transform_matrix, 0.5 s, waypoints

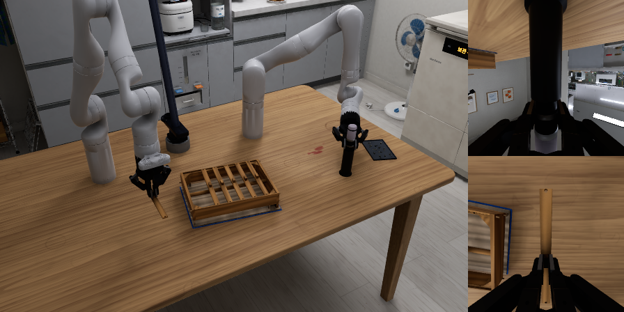R 414 -243 143, -4 0 -100, -1 -100 0, 7. L 491 487 133, 75 -63 -17, 64 77 0, 31. Camera 1466 -515 955, -74 39 -55, 48 88 -1
right matrix: 0.999 -0.006 -0.044 0.414 -0.006 -1.000 0.002 -0.243 -0.044 -0.001 -0.999 0.143; gripper: 0.007
left matrix: -0.131 0.644 0.754 0.491 0.113 0.765 -0.634 0.487 -0.985 0.002 -0.173 0.133; gripper: 0.031

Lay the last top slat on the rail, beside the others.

right matrix: 0.984 -0.168 -0.050 0.394 -0.168 -0.986 0.010 -0.124 -0.051 -0.001 -0.999 0.139; gripper: 0.000
left matrix: -0.130 0.644 0.754 0.491 0.114 0.765 -0.634 0.487 -0.985 0.004 -0.172 0.133; gripper: 0.000
